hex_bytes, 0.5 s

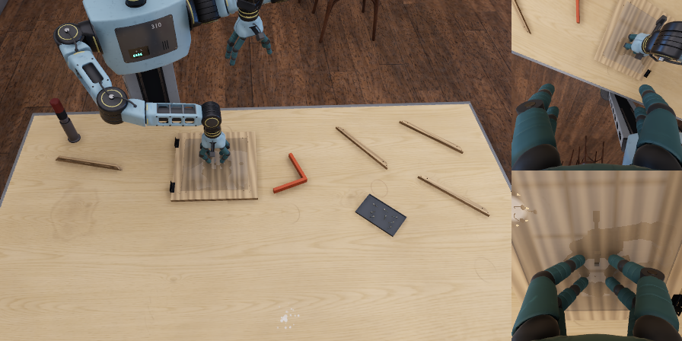R -140 1202 932, 0 100 0, -100 0 -3, 31, tips 19 -23 131, 19 24 131, -19 21 131, -19 -21 131. L -16 853 1086, 0 100 0, -90 0 -43, 112, tips 19 66 131, 19 -66 131, -19 -66 131, -19 66 131. Base. Camera 1995, 1 81 59, 100 -1 0

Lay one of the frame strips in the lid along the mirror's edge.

7FE7FC758800800800BA48008008008008008008008008008008008007FC8B28937F97FD8D932980075782E8008FC83B8008FC83B80070483B800800800
